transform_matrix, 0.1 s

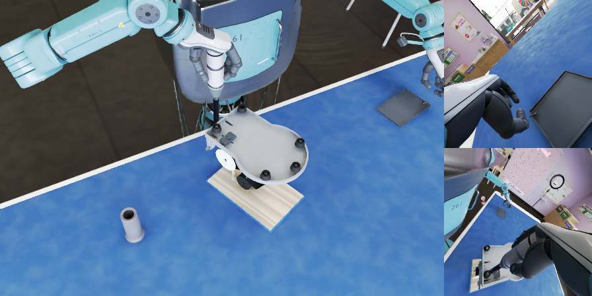R 333 -186 367, -2 6 -100, 35 94 5, 27, tips 7 28 123, 25 68 125, 6 71 125. L 377 521 54, 10 1 -100, -99 -3 -10, 7, tips 18 -31 106, 18 -62 108, 7 -43 74. Base. Camera 963 -477 980, -56 28 -78, 44 90 0
right matrix: -0.938 0.346 -0.019 0.333 0.345 0.937 0.056 -0.186 0.037 0.046 -0.998 0.367; gripper: 0.027; thumb: 0.007 0.028 0.123; index: 0.025 0.068 0.125; middle: 0.006 0.071 0.125
left matrix: 0.034 -0.995 0.096 0.377 -0.999 -0.033 0.005 0.521 -0.002 -0.096 -0.995 0.054; gripper: 0.007; thumb: 0.018 -0.031 0.106; index: 0.018 -0.062 0.108; middle: 0.007 -0.043 0.074
base: 0.000 0.000 0.000

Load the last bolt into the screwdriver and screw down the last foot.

right matrix: -0.938 0.346 -0.018 0.333 0.344 0.937 0.056 -0.186 0.036 0.046 -0.998 0.368; gripper: 0.012; thumb: 0.010 0.044 0.119; index: 0.023 0.061 0.123; middle: 0.006 0.062 0.122
left matrix: 0.033 -0.995 0.092 0.374 -0.999 -0.033 0.006 0.521 -0.003 -0.092 -0.996 0.052; middle: 0.007 -0.044 0.073
